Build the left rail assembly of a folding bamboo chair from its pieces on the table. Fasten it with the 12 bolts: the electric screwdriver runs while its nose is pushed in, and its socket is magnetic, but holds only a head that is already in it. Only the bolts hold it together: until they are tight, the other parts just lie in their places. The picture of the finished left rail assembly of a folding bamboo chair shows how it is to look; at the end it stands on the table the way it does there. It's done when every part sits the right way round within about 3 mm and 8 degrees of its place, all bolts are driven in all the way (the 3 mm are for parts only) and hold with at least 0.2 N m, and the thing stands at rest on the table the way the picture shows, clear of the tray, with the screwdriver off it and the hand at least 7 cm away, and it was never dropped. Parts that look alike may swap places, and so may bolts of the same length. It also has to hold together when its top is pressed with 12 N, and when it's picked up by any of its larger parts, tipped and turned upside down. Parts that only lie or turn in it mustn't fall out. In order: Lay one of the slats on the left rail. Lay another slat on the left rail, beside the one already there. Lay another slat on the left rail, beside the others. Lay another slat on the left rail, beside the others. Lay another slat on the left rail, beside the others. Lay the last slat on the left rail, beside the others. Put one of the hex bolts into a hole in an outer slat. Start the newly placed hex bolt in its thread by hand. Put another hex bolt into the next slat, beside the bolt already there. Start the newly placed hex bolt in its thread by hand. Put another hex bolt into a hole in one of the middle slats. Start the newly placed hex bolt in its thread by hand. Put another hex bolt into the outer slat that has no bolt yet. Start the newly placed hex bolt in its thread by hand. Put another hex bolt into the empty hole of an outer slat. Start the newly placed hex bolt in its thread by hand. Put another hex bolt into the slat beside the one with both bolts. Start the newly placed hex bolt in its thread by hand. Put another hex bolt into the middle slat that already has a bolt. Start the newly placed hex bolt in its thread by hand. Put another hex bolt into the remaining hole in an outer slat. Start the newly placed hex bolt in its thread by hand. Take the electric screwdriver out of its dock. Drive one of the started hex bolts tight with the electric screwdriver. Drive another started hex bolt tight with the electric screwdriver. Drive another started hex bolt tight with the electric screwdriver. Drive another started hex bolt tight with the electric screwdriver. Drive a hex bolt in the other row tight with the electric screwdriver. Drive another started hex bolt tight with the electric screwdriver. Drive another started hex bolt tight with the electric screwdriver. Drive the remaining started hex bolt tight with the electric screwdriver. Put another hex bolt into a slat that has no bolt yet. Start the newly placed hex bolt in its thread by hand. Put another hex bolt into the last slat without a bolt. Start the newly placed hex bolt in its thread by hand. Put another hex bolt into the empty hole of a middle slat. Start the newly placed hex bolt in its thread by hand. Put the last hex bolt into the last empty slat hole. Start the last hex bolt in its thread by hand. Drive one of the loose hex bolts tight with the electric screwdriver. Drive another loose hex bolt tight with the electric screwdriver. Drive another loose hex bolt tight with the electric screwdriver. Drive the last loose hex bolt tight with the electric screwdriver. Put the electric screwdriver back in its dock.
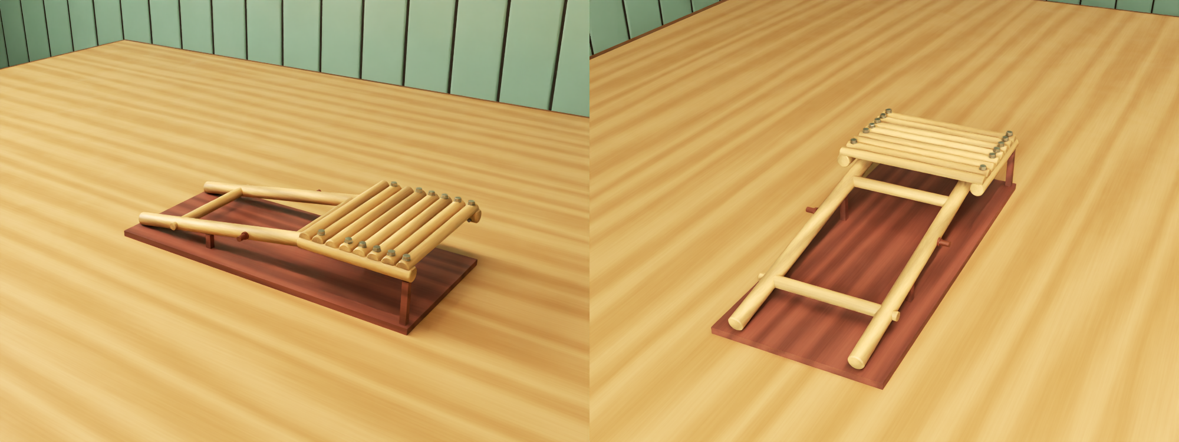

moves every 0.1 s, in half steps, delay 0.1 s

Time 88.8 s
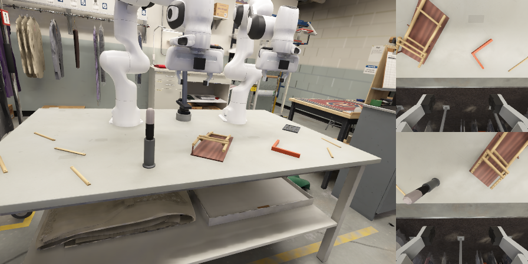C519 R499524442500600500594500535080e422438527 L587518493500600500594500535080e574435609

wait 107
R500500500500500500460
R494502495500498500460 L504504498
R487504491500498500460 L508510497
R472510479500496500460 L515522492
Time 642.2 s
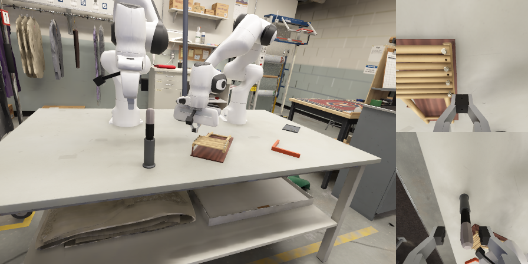C519 R452543423500600500471500596050e414438523 L505579477499600501402499522000e568460549

R550478520500476500500 L519502548502424502500
R536486516500484500500 L523504547502424502500
R525490511500490498500 L523502547500424502500
R512496503 L528500543500422502500
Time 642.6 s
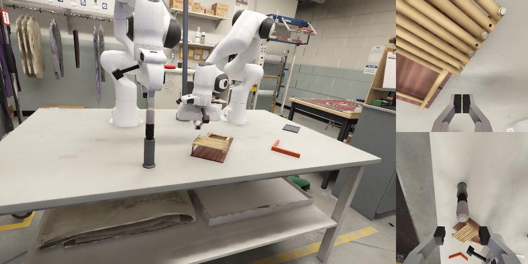C519 R463537428499600500454499589050e416438526 L508579487497600500406497465002e567454556

L528500539502422502500
R500500500500500500500 L530500539502422504500
L530500539500424504500
L532502536500424504500
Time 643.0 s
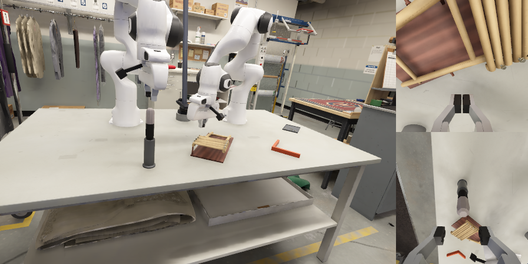C519 R464537428500600501453499588050e416438526 L514579496495600498441495419002e565448564

L537504534499424506500
L539502532499424506500
L537498532499424506500
L537498532499422508500
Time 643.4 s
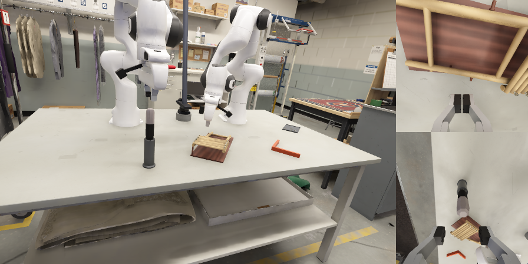C519 R464537428500600501453499588050e416438526 L521580504493600493494493400002e565445571

L539500532499422510500
L541502533499424510500
L539504532499424510500
L539512530499426512500
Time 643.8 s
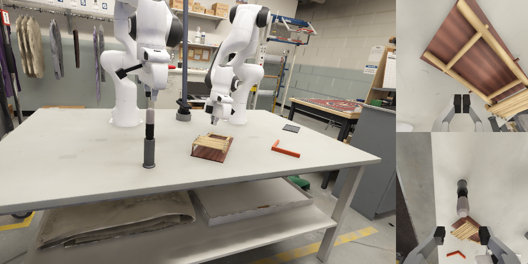C519 R464537428500600501453499588050e416438526 L529579511492599488550493414002e565442577

L539520528497428512500
L534528522497436510500
L527532513497446510500
L518536502497462508500
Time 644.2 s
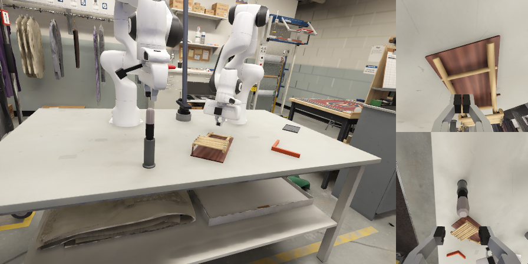C519 R464537428500600501453499588050e416438526 L536583517492598481587498451002e563442578

L511538495498474504500
L501532488500486502500
L496522483
L496512485
